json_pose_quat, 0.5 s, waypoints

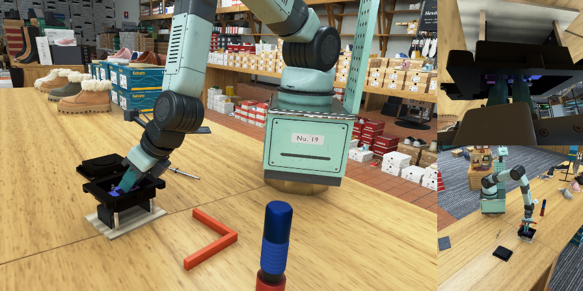R 385 299 81, 57 -15 -81, 20 98 -4, 11. Camera 81 870 389, 17 -93 -32, -98 -19 4
{"arm": {"position": [0.385, 0.299, 0.081], "rotation": [0.307, 0.088, 0.946, -0.050], "gripper": 0.011}}

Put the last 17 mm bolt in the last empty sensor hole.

{"arm": {"position": [0.388, 0.290, 0.111], "rotation": [0.307, 0.091, 0.946, -0.044]}}
